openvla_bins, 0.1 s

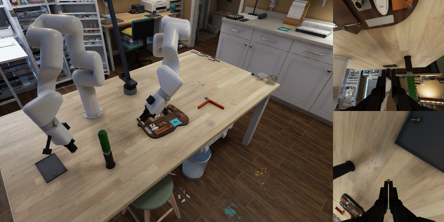R -472 181 952, 36 76 55, -90 11 43, 2. L -119 32 1036, -66 72 21, 42 58 -70, 11. Camera 826, 2 -78 -63

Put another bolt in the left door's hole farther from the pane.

137 122 132 115 104 107 0 127 129 128 128 128 128 34
